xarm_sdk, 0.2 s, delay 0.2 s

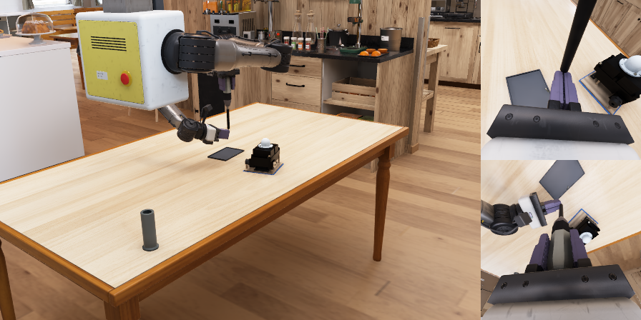R 521 43 313, 1 2 -100, 89 -46 0, 30. L 508 49 114, 87 -42 -26, -43 -90 0, 1. Base. Camera -1072 -1215 733, 75 57 -34, 59 -80 -3
right.set_servo_cartesian([521.4, 43.4, 313.1, -180.0, -1.3, 62.8])
right.set_gripper_position(276)
left.set_servo_cartesian([507.9, 49.0, 113.6, 179.1, -75.1, -24.8])
left.set_gripper_position(6)
base.move(0.0, 0.0, 0.0)

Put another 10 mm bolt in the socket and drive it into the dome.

right.set_servo_cartesian([522.4, 42.1, 314.2, -180.5, -1.1, 69.1])
right.set_gripper_position(0)
left.set_servo_cartesian([508.1, 49.6, 113.5, 179.0, -75.0, -24.7])
left.set_gripper_position(3)
